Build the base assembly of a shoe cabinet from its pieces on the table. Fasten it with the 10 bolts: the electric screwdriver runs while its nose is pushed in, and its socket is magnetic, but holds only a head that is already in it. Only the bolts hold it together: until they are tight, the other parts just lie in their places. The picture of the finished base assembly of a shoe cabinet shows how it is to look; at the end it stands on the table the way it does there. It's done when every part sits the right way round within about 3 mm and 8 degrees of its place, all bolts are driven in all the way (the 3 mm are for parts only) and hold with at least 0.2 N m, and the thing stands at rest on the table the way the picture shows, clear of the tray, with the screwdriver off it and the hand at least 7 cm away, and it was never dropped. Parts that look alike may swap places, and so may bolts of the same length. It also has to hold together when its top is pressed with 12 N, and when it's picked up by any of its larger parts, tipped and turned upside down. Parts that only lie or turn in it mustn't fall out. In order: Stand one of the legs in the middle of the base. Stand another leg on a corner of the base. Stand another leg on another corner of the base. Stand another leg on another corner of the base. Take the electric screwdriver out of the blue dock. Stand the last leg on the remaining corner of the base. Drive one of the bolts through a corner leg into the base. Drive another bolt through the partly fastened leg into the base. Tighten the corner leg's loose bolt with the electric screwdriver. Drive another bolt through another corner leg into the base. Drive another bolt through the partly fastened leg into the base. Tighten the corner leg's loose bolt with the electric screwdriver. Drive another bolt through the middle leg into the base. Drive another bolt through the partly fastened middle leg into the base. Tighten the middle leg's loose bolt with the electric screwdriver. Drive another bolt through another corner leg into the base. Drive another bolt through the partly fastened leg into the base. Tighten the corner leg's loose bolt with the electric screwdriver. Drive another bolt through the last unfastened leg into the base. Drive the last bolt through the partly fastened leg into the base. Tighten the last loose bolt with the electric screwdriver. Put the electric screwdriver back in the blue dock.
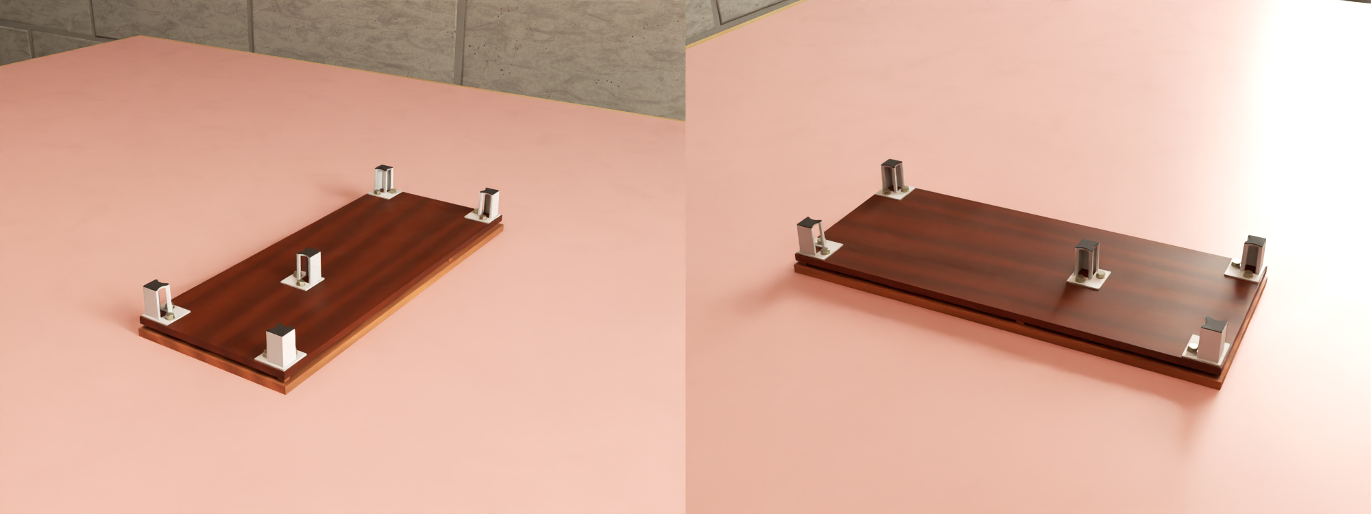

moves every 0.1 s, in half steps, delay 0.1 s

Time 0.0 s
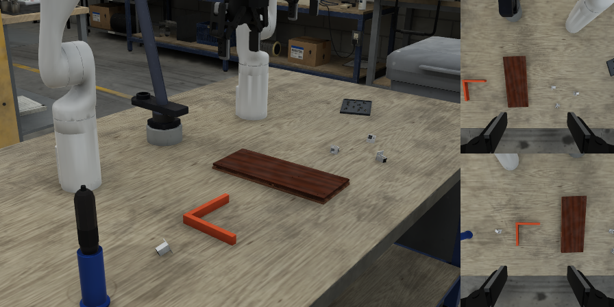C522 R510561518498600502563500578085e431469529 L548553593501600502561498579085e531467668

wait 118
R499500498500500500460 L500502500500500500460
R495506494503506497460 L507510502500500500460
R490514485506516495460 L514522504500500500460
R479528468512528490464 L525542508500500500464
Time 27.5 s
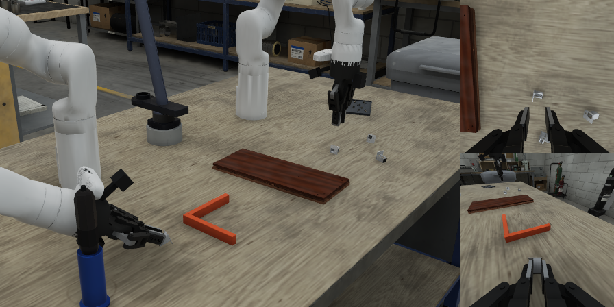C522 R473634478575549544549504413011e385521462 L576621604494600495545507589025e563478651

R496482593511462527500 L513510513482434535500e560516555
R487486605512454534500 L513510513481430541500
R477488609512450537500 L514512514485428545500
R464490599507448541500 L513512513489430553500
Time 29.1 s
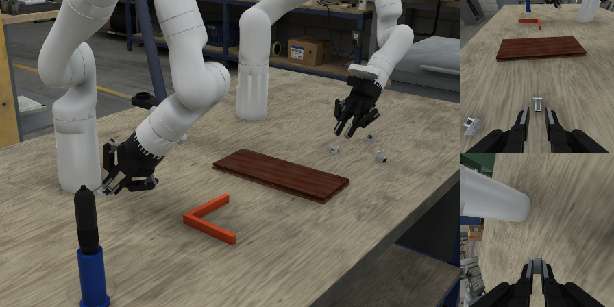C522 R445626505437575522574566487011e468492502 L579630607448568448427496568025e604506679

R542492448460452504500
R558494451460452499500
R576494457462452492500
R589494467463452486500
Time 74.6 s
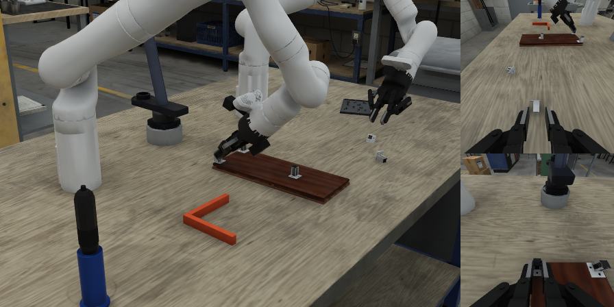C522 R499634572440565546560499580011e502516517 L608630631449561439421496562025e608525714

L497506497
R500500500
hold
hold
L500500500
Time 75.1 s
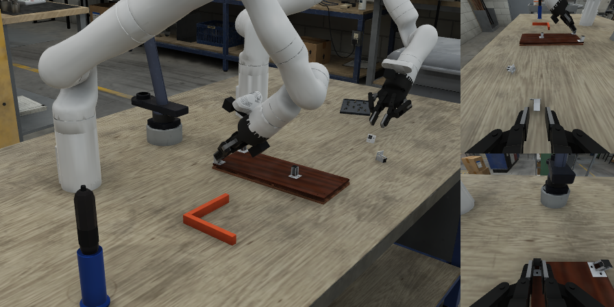C522 R499634572440566546561499580011e502516517 L608631630449561439422496562025e609525714

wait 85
L500502500
L498508494498502501500
R502500499 L495516491498504501500
R502502499 L491522486
R502504499 L493522488
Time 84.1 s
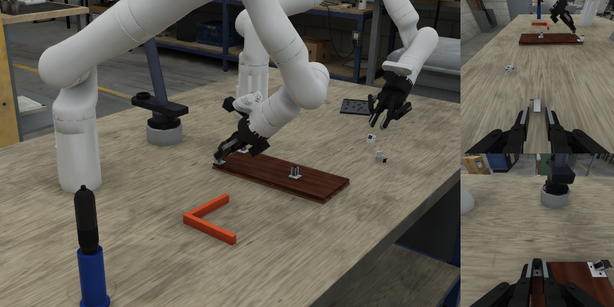C522 R499634572440566546561499580011e502516517 L607633629448560440423496563025e611528713

L490522488
R503504500 L492518491
L492514493
L496510495500500500475
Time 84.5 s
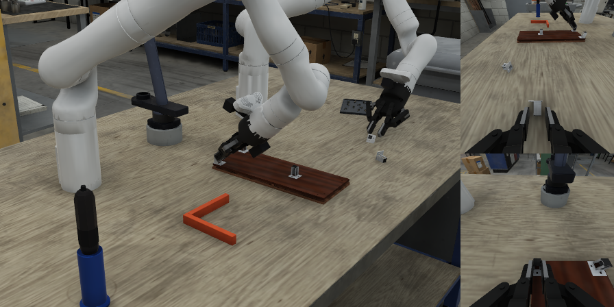C522 R499635572440565546561499580011e502517517 L606637627447560440423496563025e612531712

R500504500
L500502500
hold
hold
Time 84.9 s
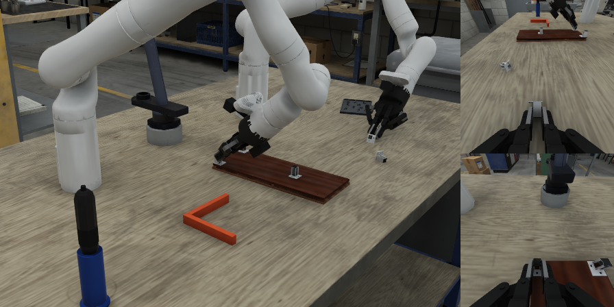C522 R499635572440565546561499580011e502517517 L605638626447560440423496563012e612531712

hold
L500500500
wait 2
L500498500
L500494500
L500488500
L500486500
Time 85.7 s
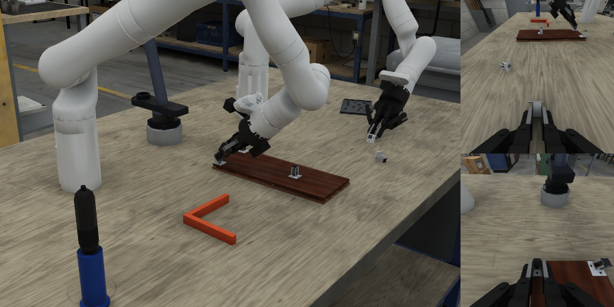C522 R499635572440565546561499580011e502517517 L605637626447560440423496564012e612530712

L500490500
hold
hold
hold
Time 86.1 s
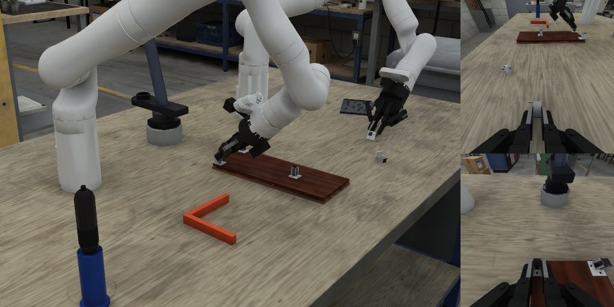C522 R499635572440565546561499580011e502517517 L605636626447560440423496564012e612529712

Re488546409 Le497524531
hold
hold
hold
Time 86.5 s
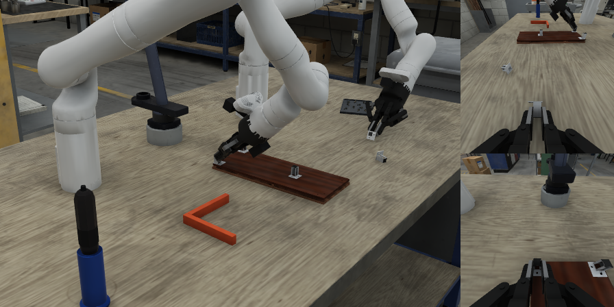C522 R499635572440565546560499580011e501522506 L605636626447560440423496563012e611532716

hold
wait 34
R502502499
R502498499
hold
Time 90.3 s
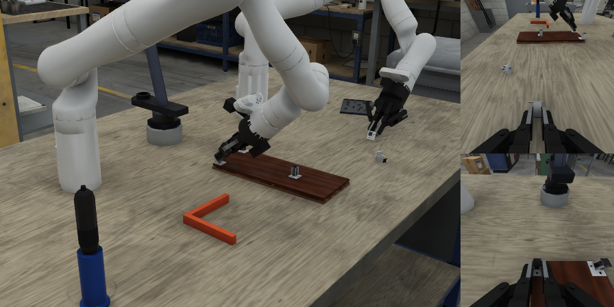C522 R500635572440565546561499579011e501522506 L605636626447560440423496564012e611532716

hold
hold
R500504500
hold
hold
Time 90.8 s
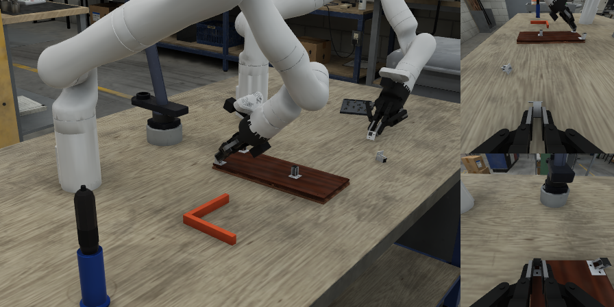C522 R500635572440565546561499580011e501523505 L605636626447560440423496564012e611532716

hold
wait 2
Re498514481
hold
hold
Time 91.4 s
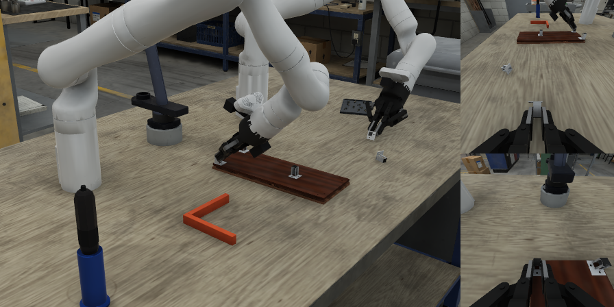C522 R500635572440565546561499580011e501524503 L605636626447560440423496564012e611532716

hold
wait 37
R499502498500500500515
L499494498501500502500
L499490496503498503500
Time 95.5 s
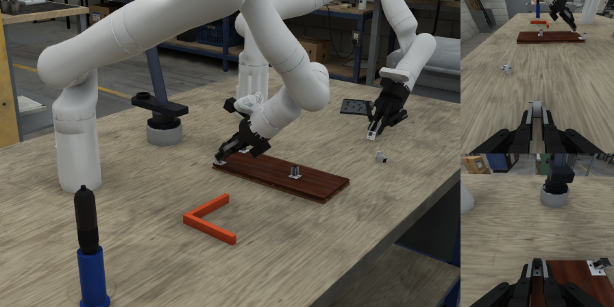C522 R500635572440565546561499580024e500524503 L605635626447560440423495563012e611532716

L496482488508490509500
L490476478514482517500
L485474466521474526500
R502496499 L480476457525470534500
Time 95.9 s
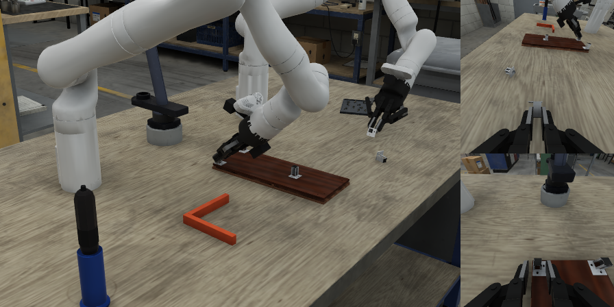C522 R500635572440565546561499580027e501524503 L603631621447560440417480553012e610526711

R503486495 L479478455526466535500
R507474487497502500500 L478480454527464537500
R503462469492506499500 L478482454527464537500
R495454453487510500500 L478484454527464537500
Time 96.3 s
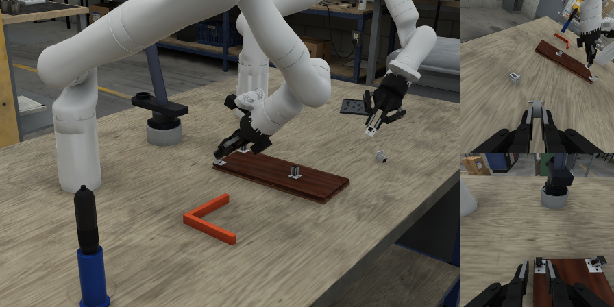C522 R500630568441567546562501578027e497520503 L599626611446557438418448524012e611520700

R484450436480516501500 L481486454529464536500
R474450423476520502540 L478488454529466539500
R467452411473524501540 L477490452529466539500
R463454407472526500540 L479492452527466537500
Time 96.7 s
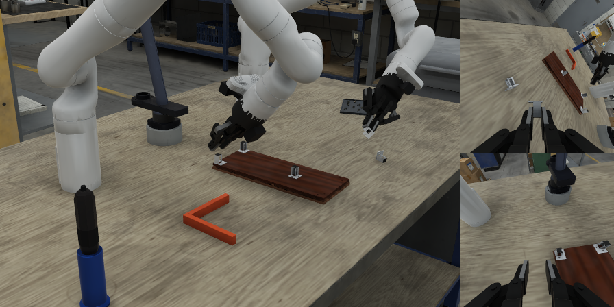C522 R496620552447574542573514567039e483504501 L595623600447556436434426490012e610515689

R463454407473526499530 L479492452527466537500
R463456407473526499500 L481494454527466537500
R460460403473528499500 L478494454527466537500
R462460405473528499500 L478494454527468537500
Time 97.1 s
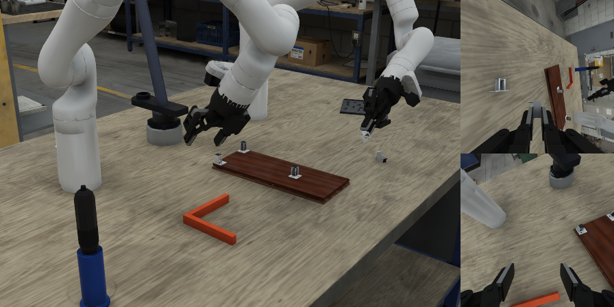C522 R488611532457583536585524547069e464489502 L591622589448554434463416460012e609512678

R460462403476528499500 L478496454527468537500
R463462404475530497500 L479498455527468537500
R462462402476532496500e436462532 L479500455527468537500
R462462402476530496500 L481500454527468537500
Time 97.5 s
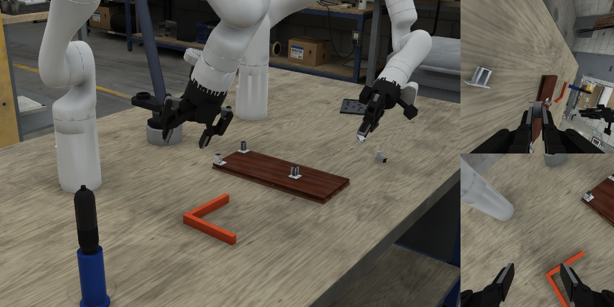C522 R480603511466589529593528522069e448479508 L588622579448553433498421439012e608511668

R461466401478530495500 L478500454527468537500
R461468401478532495500 L479500455526470535500
R459470399479532494500 L480502457526470535500
R462468402481532492500 L480504457526470535500
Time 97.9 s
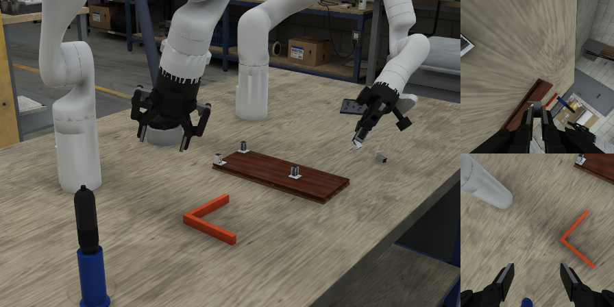C522 R471596489476595522597525496069e437475512 L584622570449553432533439428012e606510657

R461470401481532492500 L479504455526470535500
R459472402481534492500 L479506455526470535500
R459474399482534491500 L480508457526470535500
R459474399484534490500 L479508458525470537500
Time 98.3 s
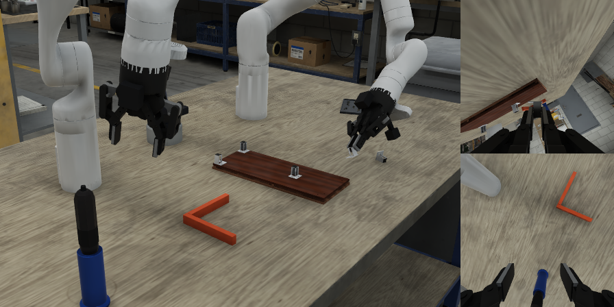C522 R463589467487598514593517469069e430473514 L580625560450552431562466429012e604511648

R459476399484534490500 L478512456525472537500
R459480399486534489500 L482518458526472535500
R464488408488530489500 L486524467520478528500
R467500421490526490500 L490526478512484518500
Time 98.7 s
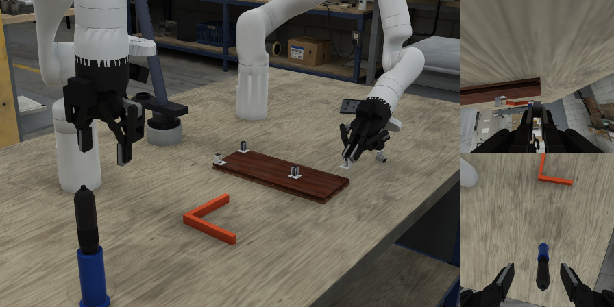C522 R454585446497600506584506446069e427474510 L576629552450552431580496440012e603515639

R478516444491520492500 L496526488506492511500
R484532461493514495500 L499518496
R493542482 L500512500
R498542494 L500506500
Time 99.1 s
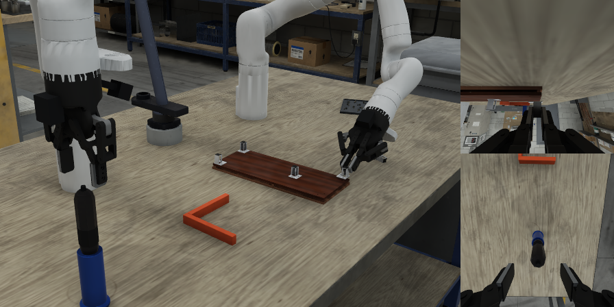C522 R451591437501600502578500437069e425476505 L576633551450552430582501443012e605519637

R500534500
R501522502
R501510502
hold
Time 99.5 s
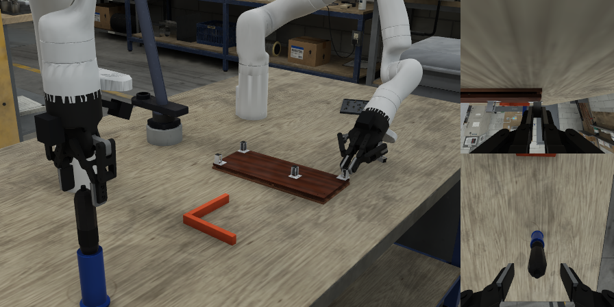C522 R451596437501600502578500437069e426477503 L576633551450552430582501443012e605519637

R500500500
hold
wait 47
R500502500500504500500 L500500500503500497500
R501508502500516500500 L498502501512502493500
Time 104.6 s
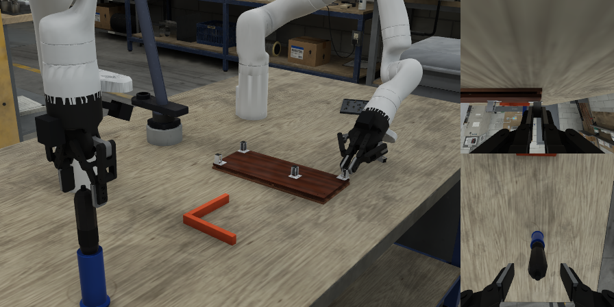C522 R451596437501600502577500436069e426477503 L576634551451552431582501443012e604519637

R501514502500526500479 L496504501517502489500
R501520502500528497500 L497504500514502491500
R503522500500524497500 L498504501509502495500
R501524502500514500500 L500506500
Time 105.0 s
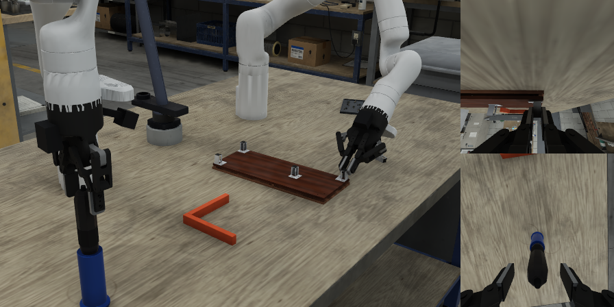C522 R451600437503600502564499423050e427478502 L575634551453561436581502442012e598513633

R500522500500504500460
R499512498500500500460
R499502498500500500469
R500502500
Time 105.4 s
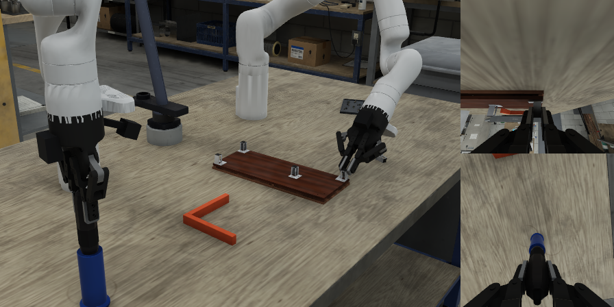C522 R451602437503600502562500422028e428478500 L575634551453561437581502441012e598513632

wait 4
R500500500
R500496500
R500492500
hold
hold
R500496500
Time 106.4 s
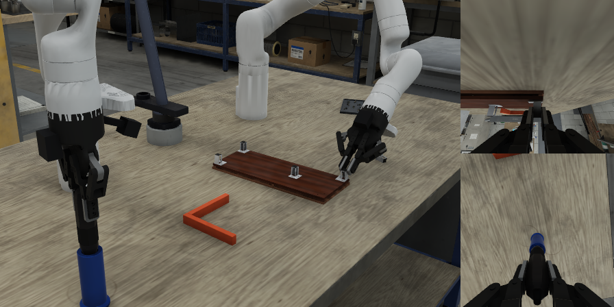C522 R451602437503600502562500422028e428478501 L575634551453561437581502441012e598513632

hold
Re489500499
hold
hold
hold
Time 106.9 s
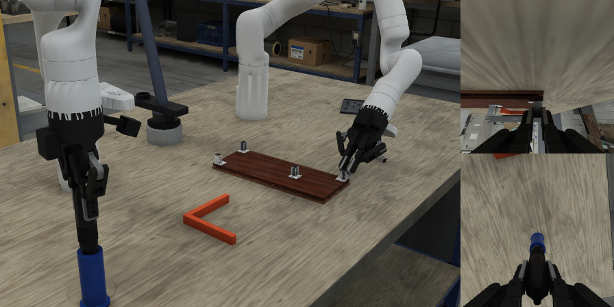C522 R451601437503600502562500422028e426478501 L575634551453561437581502441012e598513632

hold
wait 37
L501504502503498495500
L500500503504498489500
L501498504504500489500
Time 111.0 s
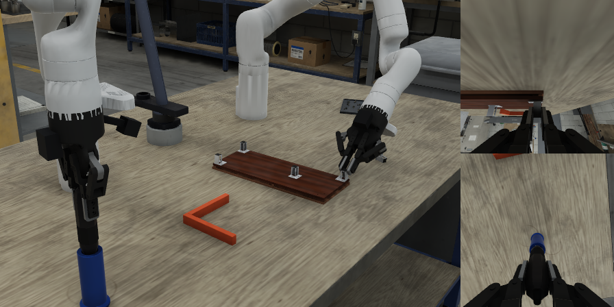C522 R451601437503600502562500422028e426478501 L575634551455564437581500442012e596511632

L503500503502500493500
L501502502
L500506500
hold
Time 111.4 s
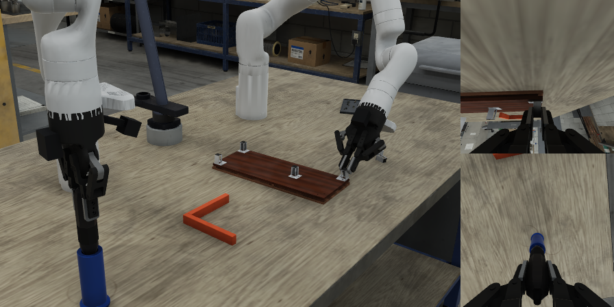C522 R451601437503600502562500422028e426478501 L575634552457565438581498442012e595509632

hold
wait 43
L501502502
L503500503
L503498503499498498500
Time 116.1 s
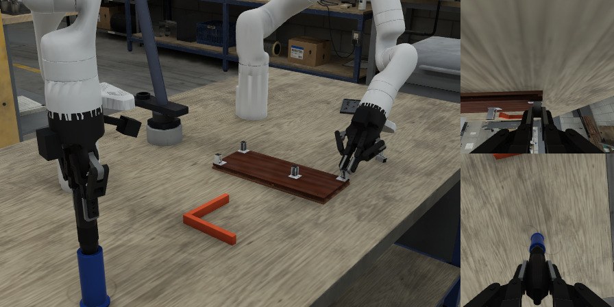C522 R451601437503600502562500422028e426478501 L575634552457565438581498442011e595509632

hold
L500500500
L498504501
hold
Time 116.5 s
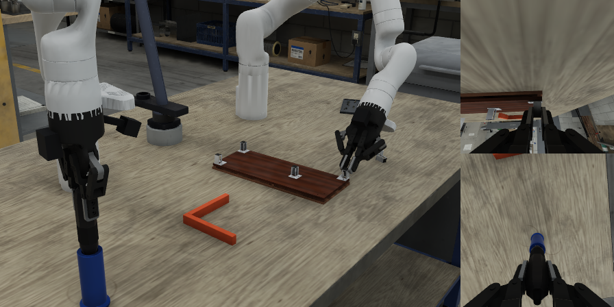C522 R451601437503600502562500422028e426478501 L576634552458565437582497443011e596509633

hold
hold
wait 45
L500502500500500503500
L499502498496500508500
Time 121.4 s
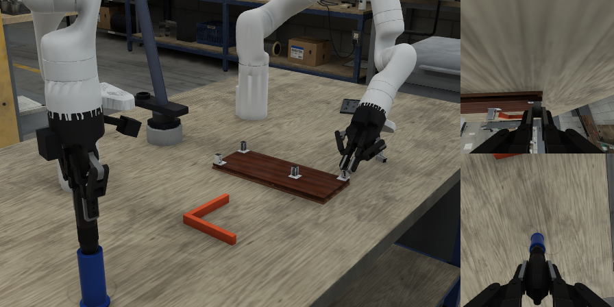C522 R451601437503600502562500422028e426478501 L576634552458565436582497443011e596510633

L497502497493500511500
L496500495493498511500
L497500497495498507500
L500500497497500503500
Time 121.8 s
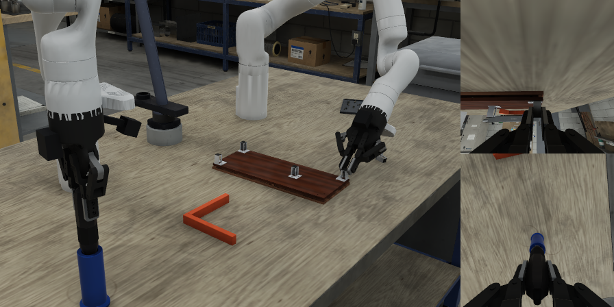C522 R451601437503600502562500422028e426478501 L575634551454559434582501443011e600514635

L500504500
L500504500
hold
hold
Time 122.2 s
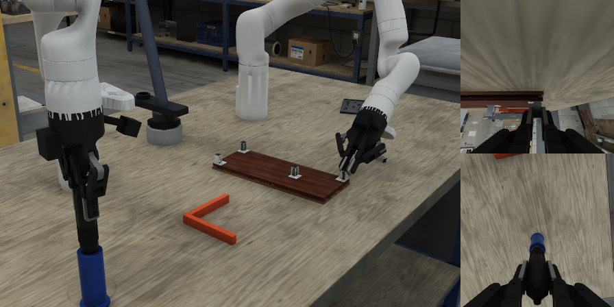C522 R451601437503600502562500422028e426478501 L575634551453558433582501443011e601515635

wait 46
L500502500502500499515
hold
hold
L500500500500500500500
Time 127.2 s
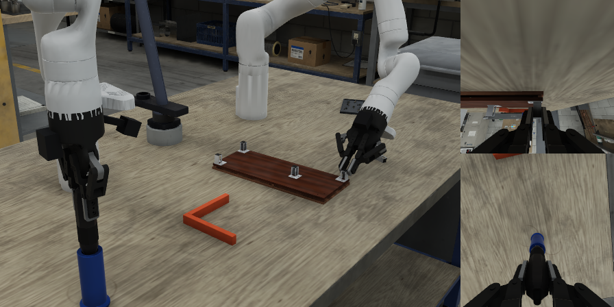C522 R451601437503600502562500422028e426478501 L575635551454559434582501443028e601515635

hold
L500500500
hold
L500498500
L501496502
L505488506499500498500
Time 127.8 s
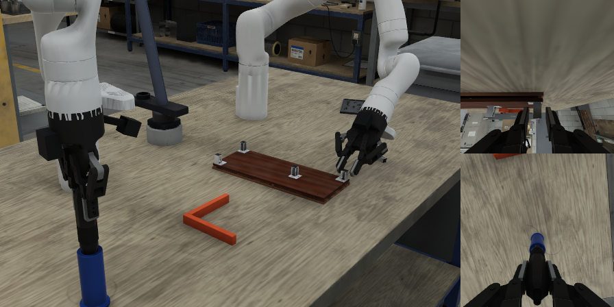C522 R451601437503600502562500422028e426478501 L575635551454559434582501443027e601515635

L510480512499502496503
L519472521499510486503
L524468527499520473496
L530470530499532460500
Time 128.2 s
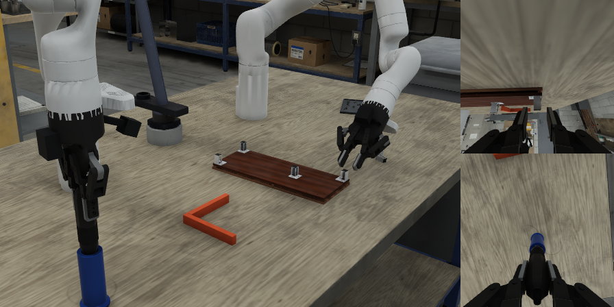C522 R451601437503600502562500422028e426478501 L578630555455561435579494439030e597508638

L532478536498542447500
L536484538499552442500
L537488539501558440500
L537492539505562442500
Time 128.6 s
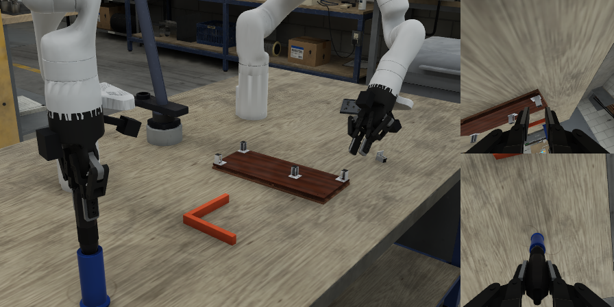C522 R451601437503600502562500422028e426478501 L585625562462576447548468419025e585496638

L540496540506564444500
L540498540510568448500
L538500541512570452500
L538502541515572455500
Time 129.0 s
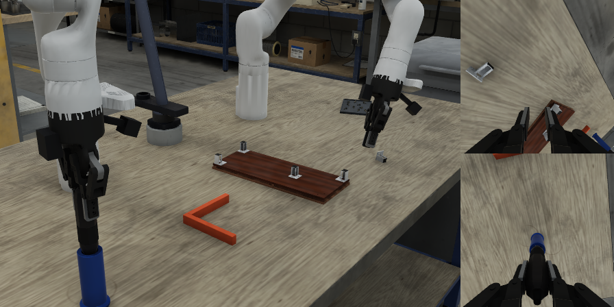C522 R451601437503600502562500422028e426478501 L592624570475591466491463407025e575490635

L538504541519572459500
L537510539521570465500
L535514536520566471500
L527522530520556476500
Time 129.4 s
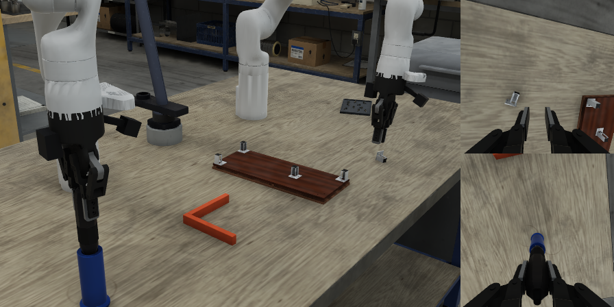C522 R451601437503600502562500422028e426478501 L599625579489599487438483423025e570489631

L519526521516540485500
L510526512511524491500
L505520506
L497512500500504497500
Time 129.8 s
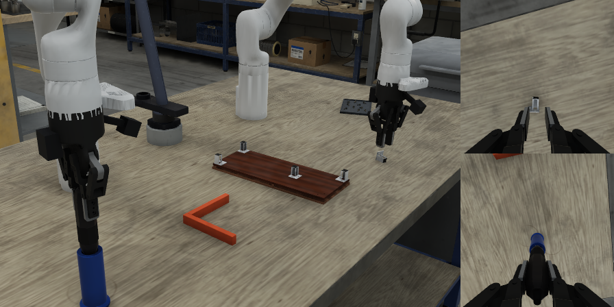C522 R451601437503600502562500422028e426478501 L602630583497600498420496441025e569492626

hold
L498502501
hold
hold
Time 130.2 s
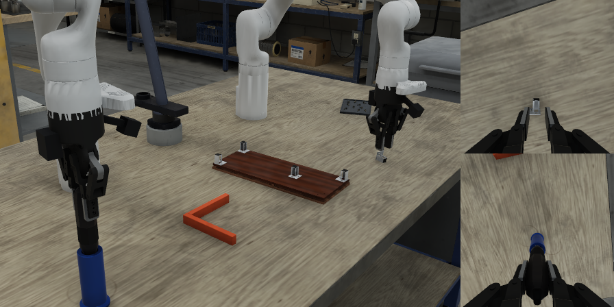C522 R451601437503600502562500422028e426478501 L602631583498600498419497441025e569492626

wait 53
L502504499503500500500
L503514500503502500500
L503522500503504500500
L503526500
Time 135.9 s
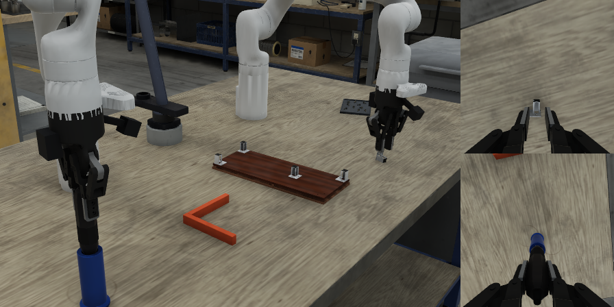C522 R451601437503600502562500422028e426478501 L602634583498600500418498442025e570494624

L502526499500502500500
L500526500
L501520502
L500512500
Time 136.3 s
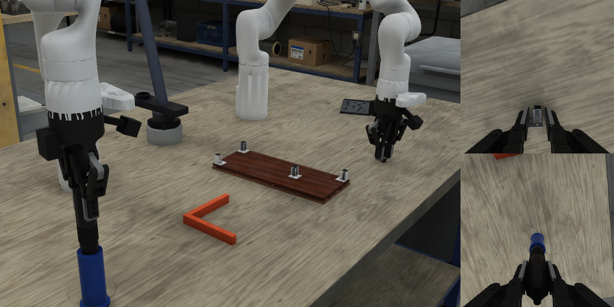C522 R451601437503600502562500422028e426478501 L603639583498600500418498443025e572497622

L500510500500500500475
hold
hold
hold
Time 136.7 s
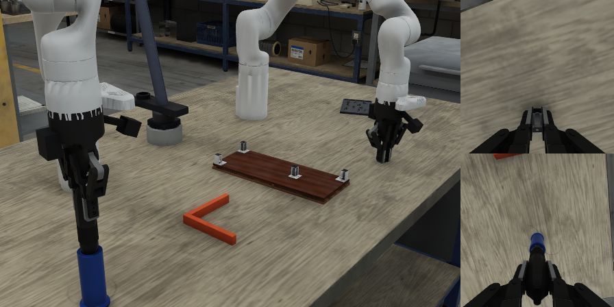C522 R451601437503600502562500422028e426478501 L603640583498600500418498443012e573497621

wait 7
L500496500
L500492500
L500486500
L500488500
